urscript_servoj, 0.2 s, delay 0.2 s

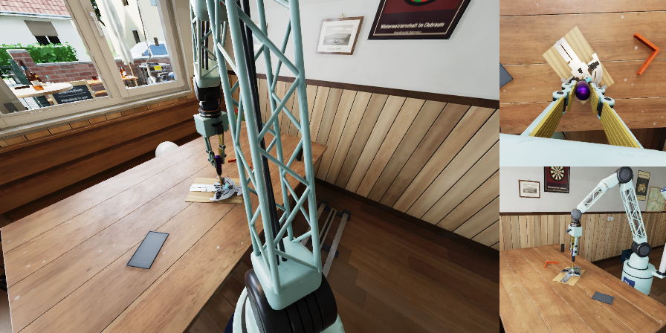R joints 33 20 118 -1 41 -19, 545 -345 977, 1 -2 -100, -23 -97 1, 34. Torso joints 12. Base. Head -56 37. Camera 29 138 1456, 45 -67 -60, -83 -56 0
servoj([0.5841, 0.3524, 2.0523, -0.0159, 0.7228, -0.3359])
rq_move(206)
set_torso([0.012])
set_base([0.000, 0.000, 0.0000])
set_head([-0.9806, 0.6412])

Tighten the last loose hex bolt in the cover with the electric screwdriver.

servoj([0.5923, 0.3557, 2.0744, -0.0122, 0.7057, -0.3467])
rq_move(255)
